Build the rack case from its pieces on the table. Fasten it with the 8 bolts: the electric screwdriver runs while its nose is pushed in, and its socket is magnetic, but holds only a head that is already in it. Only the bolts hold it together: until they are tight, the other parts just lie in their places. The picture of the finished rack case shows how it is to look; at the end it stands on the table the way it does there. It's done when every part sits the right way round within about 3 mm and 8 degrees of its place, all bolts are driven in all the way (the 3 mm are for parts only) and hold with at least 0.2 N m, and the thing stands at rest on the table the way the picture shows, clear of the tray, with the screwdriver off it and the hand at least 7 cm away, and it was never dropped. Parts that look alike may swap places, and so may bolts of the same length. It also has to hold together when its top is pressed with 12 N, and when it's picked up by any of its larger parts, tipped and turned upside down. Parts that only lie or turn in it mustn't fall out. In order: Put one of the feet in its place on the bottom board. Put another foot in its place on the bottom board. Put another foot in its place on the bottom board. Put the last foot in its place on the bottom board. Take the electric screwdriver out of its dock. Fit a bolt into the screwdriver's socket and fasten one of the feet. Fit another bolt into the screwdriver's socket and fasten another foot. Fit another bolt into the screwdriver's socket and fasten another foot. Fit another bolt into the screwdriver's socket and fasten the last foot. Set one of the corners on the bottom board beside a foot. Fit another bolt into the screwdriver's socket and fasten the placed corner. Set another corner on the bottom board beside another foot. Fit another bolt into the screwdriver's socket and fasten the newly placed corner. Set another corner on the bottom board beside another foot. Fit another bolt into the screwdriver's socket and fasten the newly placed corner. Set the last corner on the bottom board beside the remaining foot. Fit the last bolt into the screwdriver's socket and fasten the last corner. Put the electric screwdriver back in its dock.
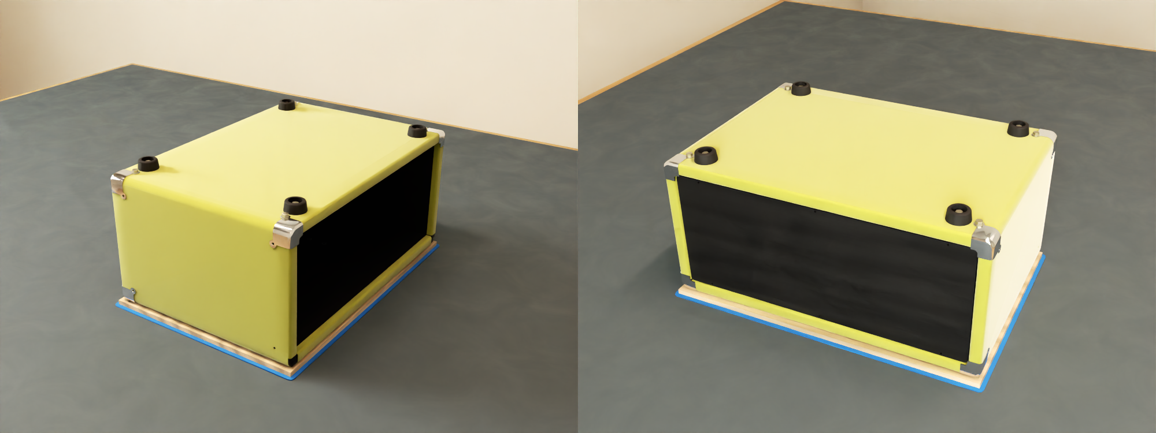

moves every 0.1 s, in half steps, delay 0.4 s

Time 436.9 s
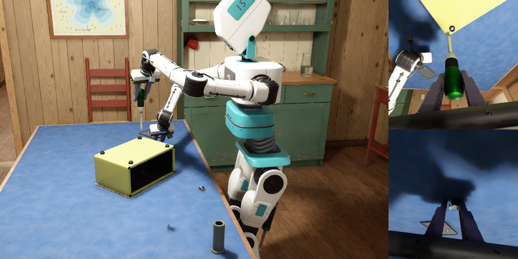C520 R451711776477582553407499462023e489623799 L435631714475584548412501452038e501592623

hold
hold
hold
hold
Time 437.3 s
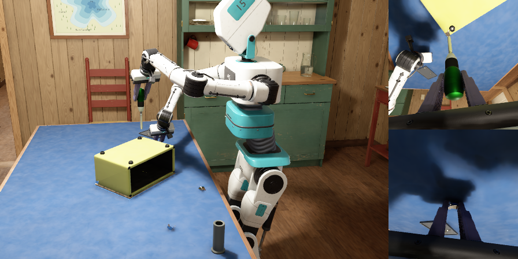C520 R451711776477582553407499462022e489623799 L435631714475584548412501452038e501592623

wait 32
R500496500 L500494500
R500490500 L500488500
R500478500 L502482499
R501462502 L502476499
R500446500 L500474500
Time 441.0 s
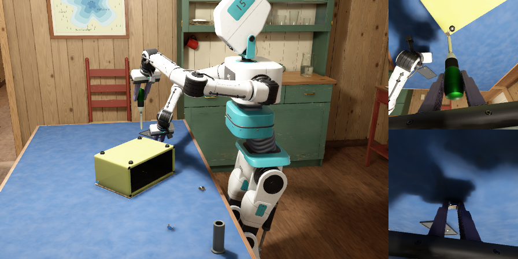C520 R451711776477582553407499462022e489623799 L435631714475584548412501452038e501591623

R500432500 L500478500
R500424500e500460515 L500486500
R498416501 L500492500e503490501
R501412502
